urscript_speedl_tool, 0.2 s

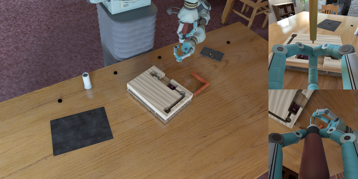R 260 658 912, 0 100 1, 68 -1 74, 26, tips 0 -23 145, 20 10 146, -16 8 144. L 255 822 910, -63 12 -77, -71 -50 50, 0, tips 0 7 132, 7 -4 132, -6 -4 132. Base. Camera 1002, 1 77 64, 100 -1 0

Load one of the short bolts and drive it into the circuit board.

speedl(in_tool([0.000, 0.000, -0.045, 0.00, 0.00, 0.00]), a=5) # right
rq_move(235) # right
set_thumb([0.000, 0.000, 0.000]) # right
set_index([0.000, 0.000, 0.000]) # right
set_middle([0.000, 0.000, 0.000]) # right
speedl(in_tool([0.000, 0.000, 0.000, 0.00, 0.00, 0.00]), a=5) # left
rq_move(255) # left
set_thumb([0.000, -0.005, -0.002]) # left
set_index([-0.005, 0.003, -0.005]) # left
set_middle([0.005, 0.003, -0.003]) # left
set_base([0.000, 0.000, 0.00])
